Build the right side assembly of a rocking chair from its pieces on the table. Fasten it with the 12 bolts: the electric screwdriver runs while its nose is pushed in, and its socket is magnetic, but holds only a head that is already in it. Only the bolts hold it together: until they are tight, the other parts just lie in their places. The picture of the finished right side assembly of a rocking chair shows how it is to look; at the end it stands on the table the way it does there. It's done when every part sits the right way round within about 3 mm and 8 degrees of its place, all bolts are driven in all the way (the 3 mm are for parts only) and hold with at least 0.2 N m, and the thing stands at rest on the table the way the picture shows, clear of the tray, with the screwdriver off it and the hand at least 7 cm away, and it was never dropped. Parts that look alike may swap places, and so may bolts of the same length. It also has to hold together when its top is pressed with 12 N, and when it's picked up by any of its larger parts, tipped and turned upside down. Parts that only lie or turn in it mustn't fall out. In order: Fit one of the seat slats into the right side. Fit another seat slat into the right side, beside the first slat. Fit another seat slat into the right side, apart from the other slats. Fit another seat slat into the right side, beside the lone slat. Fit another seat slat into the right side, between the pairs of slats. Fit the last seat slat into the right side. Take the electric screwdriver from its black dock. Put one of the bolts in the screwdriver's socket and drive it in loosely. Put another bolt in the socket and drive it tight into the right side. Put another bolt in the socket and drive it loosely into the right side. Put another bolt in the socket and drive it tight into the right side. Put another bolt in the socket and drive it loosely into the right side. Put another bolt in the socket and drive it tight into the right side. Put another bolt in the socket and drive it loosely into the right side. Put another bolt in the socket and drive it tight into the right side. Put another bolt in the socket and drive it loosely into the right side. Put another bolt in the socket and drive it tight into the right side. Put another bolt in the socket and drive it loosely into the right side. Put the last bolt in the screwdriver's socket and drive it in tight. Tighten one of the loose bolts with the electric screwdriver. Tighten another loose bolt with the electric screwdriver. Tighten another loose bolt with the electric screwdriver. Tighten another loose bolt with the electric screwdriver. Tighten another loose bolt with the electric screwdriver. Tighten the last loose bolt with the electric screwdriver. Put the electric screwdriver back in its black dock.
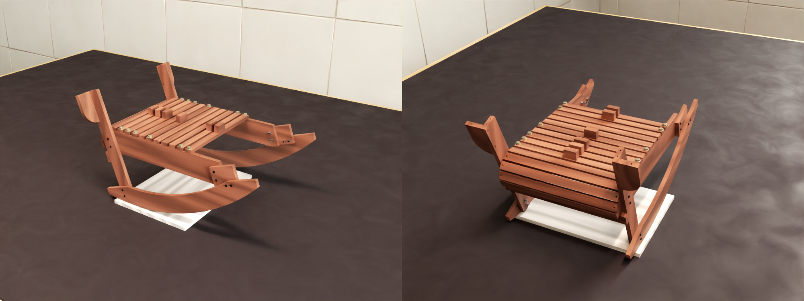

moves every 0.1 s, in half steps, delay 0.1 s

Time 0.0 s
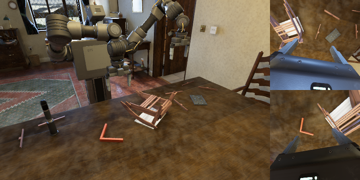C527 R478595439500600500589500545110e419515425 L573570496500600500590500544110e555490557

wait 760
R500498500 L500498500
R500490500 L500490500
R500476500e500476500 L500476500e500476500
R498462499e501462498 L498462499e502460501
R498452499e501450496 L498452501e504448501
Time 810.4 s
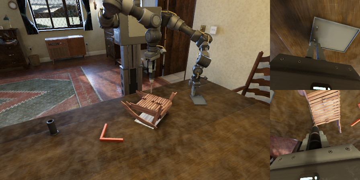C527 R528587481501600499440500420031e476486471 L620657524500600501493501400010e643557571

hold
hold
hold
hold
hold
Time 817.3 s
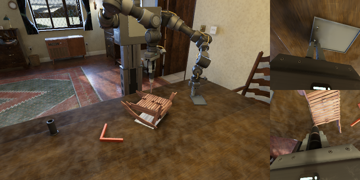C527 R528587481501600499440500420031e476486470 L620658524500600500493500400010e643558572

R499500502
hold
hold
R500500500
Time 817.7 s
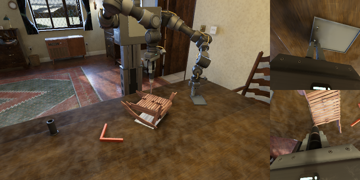C527 R528588481501600499440500420031e476486470 L620658524500600500493500400010e643558572

hold
hold
R499498502
R499500502
R500500500
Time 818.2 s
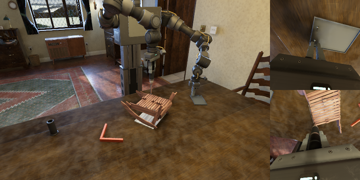C527 R528588481501600499440500420031e476487470 L620658524500600500493500400010e643558572

hold
hold
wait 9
R499498502
R497498503
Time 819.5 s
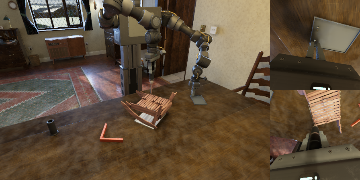C527 R528588481501600499440500420031e476487470 L620658524500600500493500400010e643558572

R497500503e502494501
hold
R499500502
R499502502
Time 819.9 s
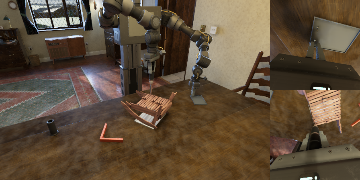C527 R528589481501600499440500420031e477486470 L620658524500600500493500400010e643557572

hold
R498500499
hold
R499500502
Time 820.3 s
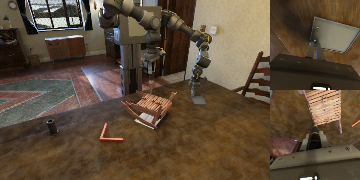C527 R528589481501600499440500420031e477487470 L620658524500600500493500400010e643557572

hold
R499500502
hold
R500500500
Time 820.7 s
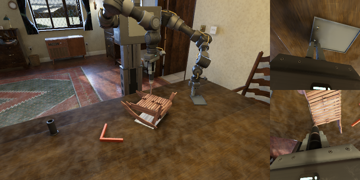C527 R528590482501600499440500420031e477487470 L620658524500600500493500400010e643557572

hold
hold
hold
hold
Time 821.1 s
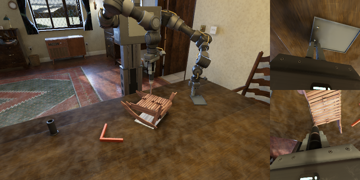C527 R528590481501600499440500420031e477487470 L620658524500600500493500400010e643557572

hold
hold
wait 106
R499500502 L498502499
R500502500 L498506499
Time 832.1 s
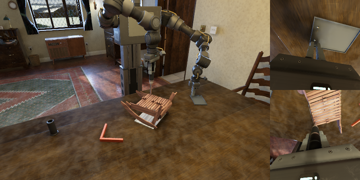C527 R528590481501600499440500420031e477487470 L620658524500600500493500400010e643557572

R500504500 L500508500
R500506500 L500508500
R499508502 L500506500
R500508500 L500506500
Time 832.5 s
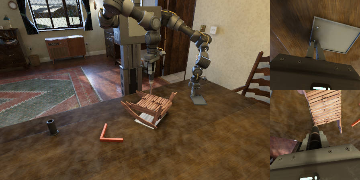C527 R528590481501600499440500420031e477488470 L620659524500600500493500400010e642558571

L500506500
L500506500
L500508500
R500506500
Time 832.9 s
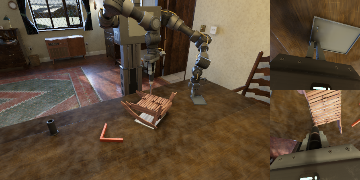C527 R528590482501600499440499420031e477488470 L620660524500600500493500400010e642559571

L502506501
R500506500
hold
R500508500
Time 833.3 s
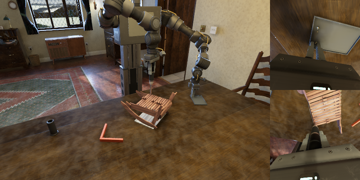C527 R528591482501600499440499420031e477488470 L620661524500600500492500400010e642559571

hold
R498506499
hold
R500506500502500501500
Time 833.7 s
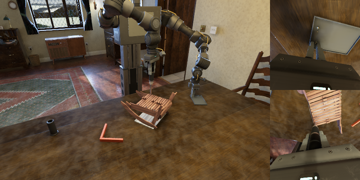C527 R528591482501600499440499420031e477488470 L620661524500600500492500400010e642559571

hold
hold
hold
hold
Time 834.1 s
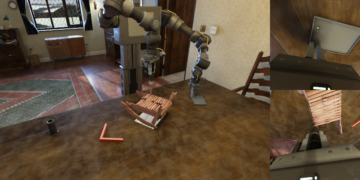C527 R528591481501600499440500420031e477488470 L620661524500600500492500400010e642559571

hold
hold
hold
R498506499
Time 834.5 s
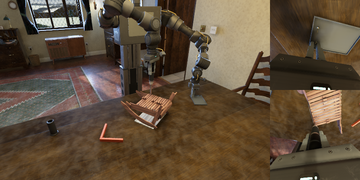C527 R528591482501600499440500420031e477488470 L620661524500600500492500400010e642559571

hold
R500506500
L500502500
R500506500
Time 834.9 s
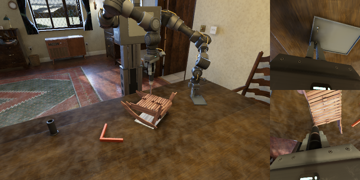C527 R528591481501600499440500420031e477488470 L620661524500600500492500400010e642559571

hold
R500508500
hold
hold
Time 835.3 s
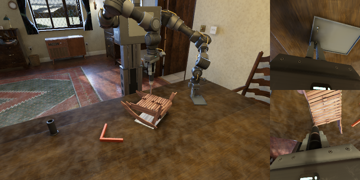C527 R528591481501600499440500420031e477489470 L620661524500600500493500400010e642559571

hold
R498506499
hold
hold
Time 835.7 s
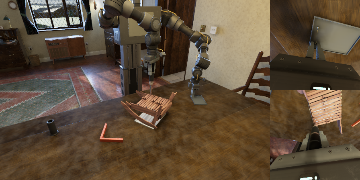C527 R528592481500600499440500420031e477489470 L620661524500600500493500400010e642559571

hold
hold
hold
hold
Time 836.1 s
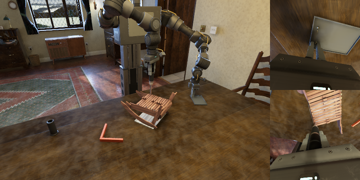C527 R528592481501600499440500420031e477489470 L620661524500600500493500400010e642559571

R500506500
hold
hold
hold
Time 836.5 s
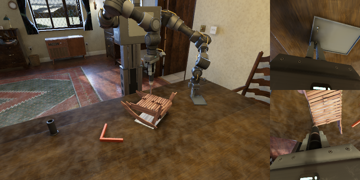C527 R528592481501600499441500419030e477489470 L620661524500600500493500400010e642559571

hold
hold
hold
hold
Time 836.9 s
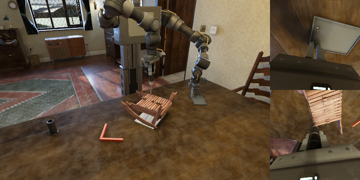C527 R528592481501600499440500420030e477489470 L620661524500600500493500400010e642559571

hold
hold
hold
hold
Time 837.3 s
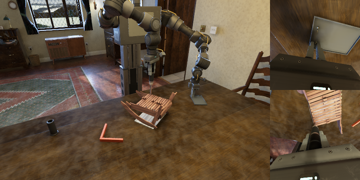C527 R528592481501600499440500420030e477489470 L620661524500600500493500400010e642559571

hold
hold
hold
hold
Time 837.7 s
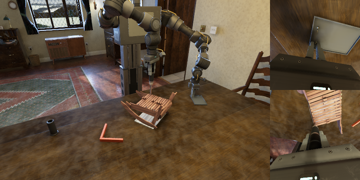C527 R528592481501600499440500420030e477489470 L620661524500600500493500400010e642559571

hold
hold
hold
hold
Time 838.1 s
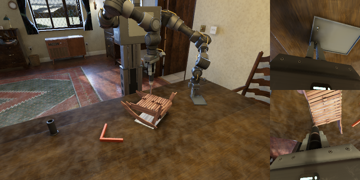C527 R528592481501600499440500420030e477489470 L620661524500600500493500400010e642559571

hold
hold
hold
hold
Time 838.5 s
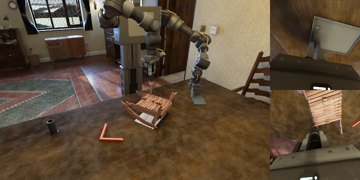C527 R528592481501600499440500420030e477489470 L620661524500600500493500400010e642559571

hold
hold
hold
hold
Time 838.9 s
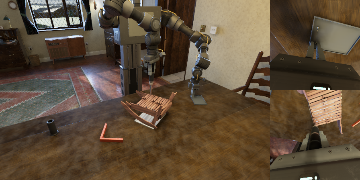C527 R528592481501600499440500420030e477489470 L620661524500600500493500400010e642559571

hold
hold
hold
hold
